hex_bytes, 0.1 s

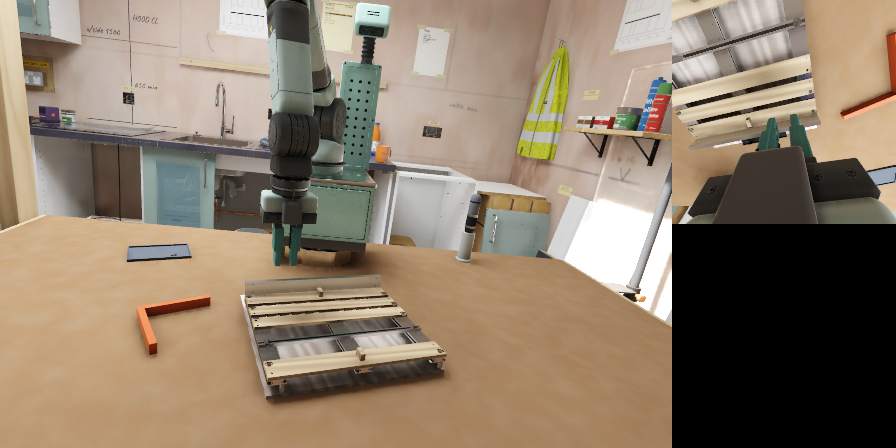R -66 268 680, 1 100 0, -96 1 -28, 19. Camera 1160, 3 27 96, 99 -11 0

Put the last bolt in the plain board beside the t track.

77890183B7E58037E7CCA
